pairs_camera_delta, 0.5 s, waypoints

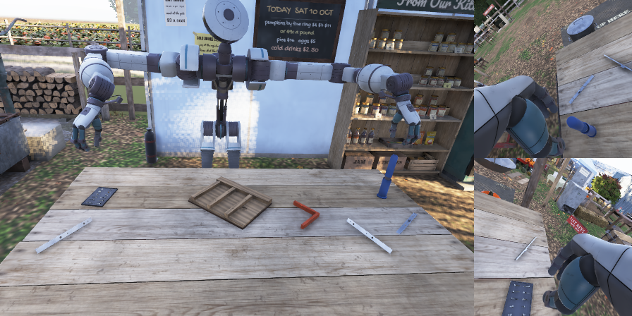R -626 -55 1189, -5 90 43, -43 37 -82, 33, tips 21 31 153, 30 84 154, 6 84 154. L 767 -96 1306, -3 82 57, -43 -53 73, 52, tips 21 -22 153, 33 -94 154, 9 -94 155. Base. Camera 750, 5 -90 -43

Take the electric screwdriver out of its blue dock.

R: position x=+0 y=+2 z=+2 rotation rx=+0.2 ry=+0.0 rz=-0.1 thumb thumb_x=+0 thumb_y=+0 thumb_z=+0 index index_x=+0 index_y=+0 index_z=+0 middle middle_x=+0 middle_y=-1 middle_z=+0 | L: position x=+25 y=+3 z=+4 rotation rx=-1.4 ry=+2.1 rz=-1.7 grip=+1 thumb thumb_x=+0 thumb_y=+0 thumb_z=+0 index index_x=+0 index_y=-1 index_z=+0 middle middle_x=+0 middle_y=-1 middle_z=+0 | base forward=+0 left=+0 turn_left=+0.0
